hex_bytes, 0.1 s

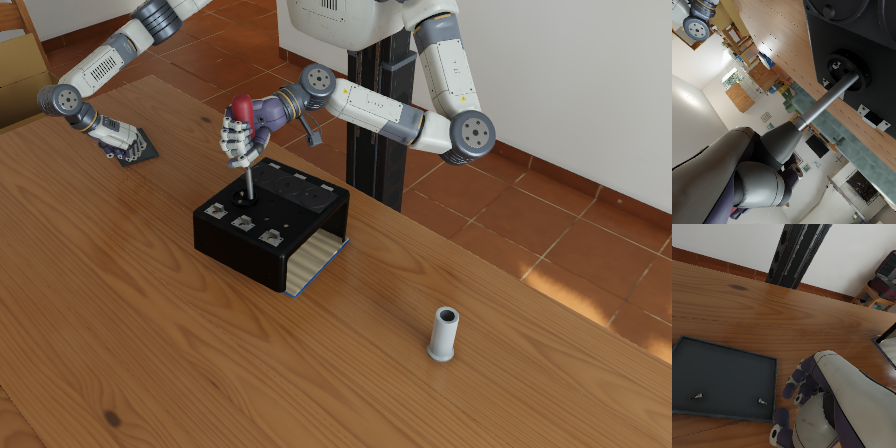R -522 825 1178, -10 98 15, 98 7 21, 4, tips 17 33 107, 18 60 108, 7 43 74, -10 40 66, -21 39 60. L -179 581 826, -21 7 -97, 96 -19 -22, 0, tips 36 -62 104, 19 -34 73, 5 -35 73, -9 -28 70, -21 -27 69. Base. Camera 1611, 0 66 75, 100 0 0

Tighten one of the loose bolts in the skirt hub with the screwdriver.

800800800800800800F61800800800800800800800800800800800800800800800800800800800800800FFF800800800800800800800800800800800800800800800800800800
